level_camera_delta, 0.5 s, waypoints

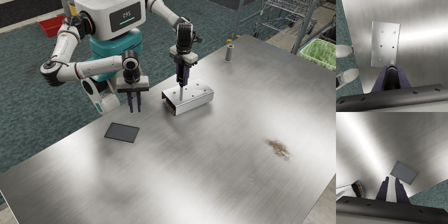R -137 833 861, 0 100 0, -99 0 -12, 22. L 76 789 1009, 0 100 0, 70 -1 -71, 30. Base. Camera 1745, 1 70 71, 100 -1 0

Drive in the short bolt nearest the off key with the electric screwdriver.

R501501499500500500500 L500508500500500501484 B500500500
